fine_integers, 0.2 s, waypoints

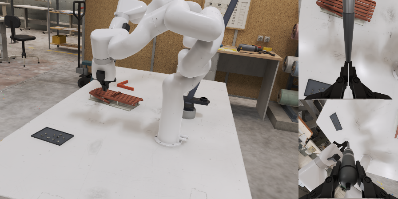R 397 128 355, -5 64 -77, -48 -69 -55, 35. L 384 290 200, 4 -44 -90, -100 -9 0, 2. Camera -16 1429 593, 15 -93 -35, -97 -20 10
39724,12791,35494,-23927,5841,2812,3522,38386,28985,19976,20627,-18864,4754,185

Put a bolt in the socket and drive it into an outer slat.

39704,12777,35548,-23906,5815,2893,1995,38265,28951,20127,20629,-18858,4791,0
